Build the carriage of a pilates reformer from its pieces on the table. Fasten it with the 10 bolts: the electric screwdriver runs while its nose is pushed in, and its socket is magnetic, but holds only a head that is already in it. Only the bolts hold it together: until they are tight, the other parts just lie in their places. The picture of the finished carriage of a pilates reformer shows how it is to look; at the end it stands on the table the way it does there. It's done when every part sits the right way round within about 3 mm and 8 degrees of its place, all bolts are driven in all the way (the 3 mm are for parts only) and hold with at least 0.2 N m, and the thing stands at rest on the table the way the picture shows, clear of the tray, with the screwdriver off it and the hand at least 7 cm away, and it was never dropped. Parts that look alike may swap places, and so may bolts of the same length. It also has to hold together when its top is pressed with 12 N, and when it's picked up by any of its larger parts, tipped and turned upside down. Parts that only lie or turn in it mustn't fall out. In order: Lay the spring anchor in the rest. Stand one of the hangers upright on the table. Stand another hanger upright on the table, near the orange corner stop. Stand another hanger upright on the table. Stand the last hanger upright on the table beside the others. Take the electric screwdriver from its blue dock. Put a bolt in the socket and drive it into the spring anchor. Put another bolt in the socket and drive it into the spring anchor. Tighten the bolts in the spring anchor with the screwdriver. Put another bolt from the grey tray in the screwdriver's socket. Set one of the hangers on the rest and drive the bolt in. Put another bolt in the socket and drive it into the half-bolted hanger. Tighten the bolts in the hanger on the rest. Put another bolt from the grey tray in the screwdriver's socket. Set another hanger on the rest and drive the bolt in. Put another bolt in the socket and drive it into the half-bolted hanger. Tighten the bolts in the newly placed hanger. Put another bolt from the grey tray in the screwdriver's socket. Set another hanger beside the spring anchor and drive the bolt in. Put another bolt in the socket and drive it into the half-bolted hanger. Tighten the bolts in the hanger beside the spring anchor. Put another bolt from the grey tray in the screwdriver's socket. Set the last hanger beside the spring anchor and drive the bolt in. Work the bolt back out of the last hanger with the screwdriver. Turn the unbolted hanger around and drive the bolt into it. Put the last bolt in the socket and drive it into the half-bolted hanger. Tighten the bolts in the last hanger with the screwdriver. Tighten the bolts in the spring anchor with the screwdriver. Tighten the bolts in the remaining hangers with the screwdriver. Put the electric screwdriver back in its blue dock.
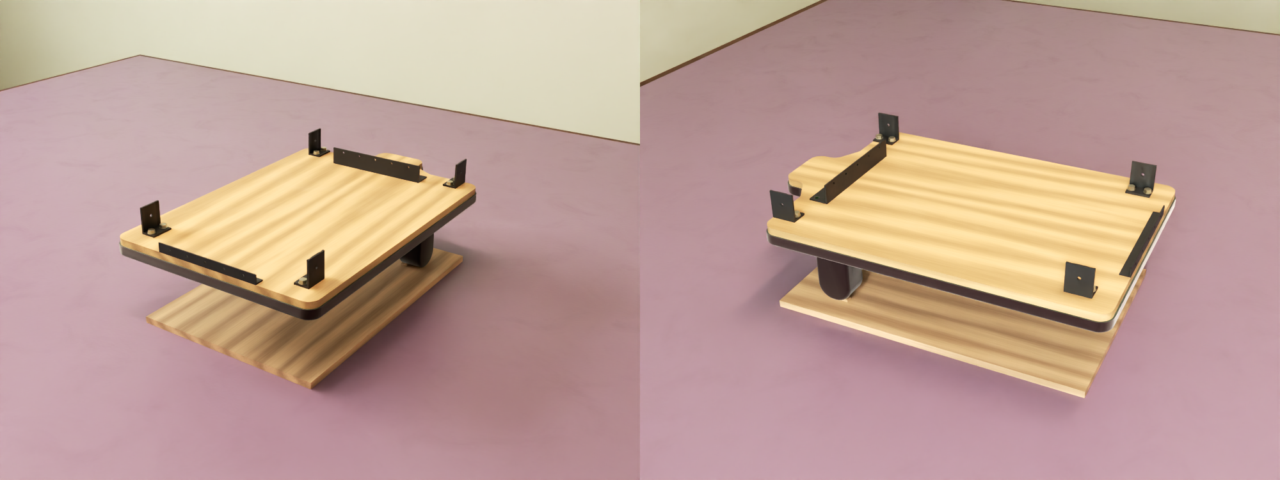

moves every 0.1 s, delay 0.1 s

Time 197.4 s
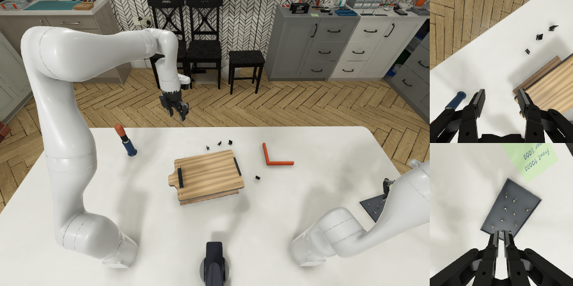C550 R674685328499600499576501435009e634543303 L457647410500600501586500449056e429544339

R502511497500470500500 L448483495499499501503
R502512496500470500500 L448488494
R502511496501469500500 L447492494500499500500
R501512497501469500500 L446498493
R501511497500472500500 L445500494
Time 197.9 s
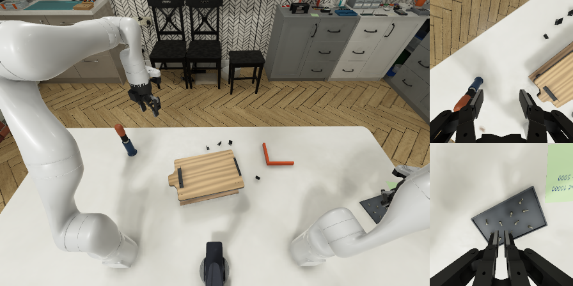C550 R676691326499600499599501487009e641546299 L429639407500600500587500450062e417539332

R501509498500478500500 L445502494
R501506498500485500500 L446500494500499500500
R500502499500493500500 L448500495
R500501500500498500500 L454503495
L470508497
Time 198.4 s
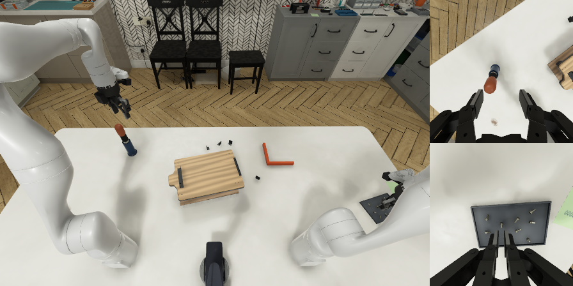C550 R676695325499600499597501522009e646549296 L401639404500600500587500451062e408538328

L486510498
L496507499
L498502499500499501500
hold
hold
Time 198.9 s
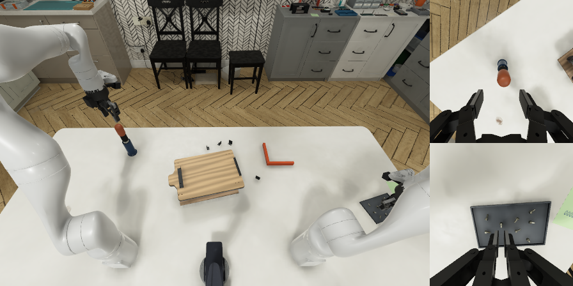C550 R676695326499600499597501523009e646549296 L392642403500600500587500451062e405539328

hold
hold
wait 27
R500501500 L501503500
R500507499500498500500 L503511500
R499512499500497500500 L504519499501500500500
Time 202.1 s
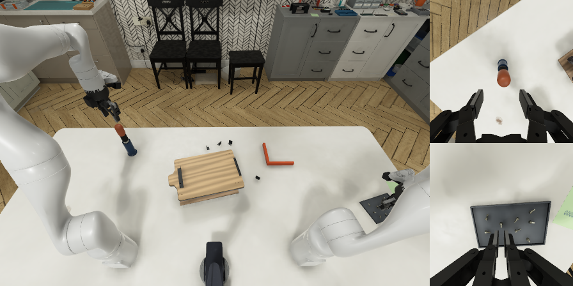C550 R676695326499600499597501522009e646549296 L392643403500600500587500451062e405539328

R499510499 L504526499
R501505500 L503529499501500501500
R500504500 L502530500
R500504500 L501524500
R500503500 L500515500
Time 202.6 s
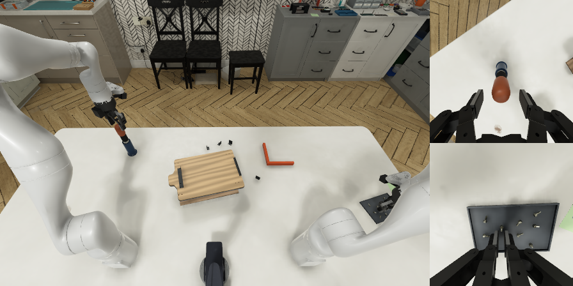C550 R676699325499600499597501525009e649552297 L394656403499600501587501451062e405540332

R500503500 L500508500
L500505501
L500505500
hold
hold
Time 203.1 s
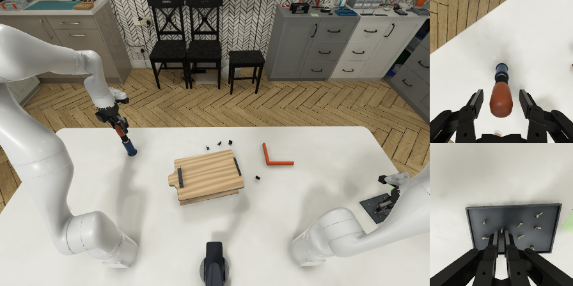C550 R676700325499600499597501525009e650552297 L394662403499600501587502451062e404542334

hold
L500500500500500500460
L500500500500500500460
L500500500500500500460
L500500500500500500460
L500500500500500500461
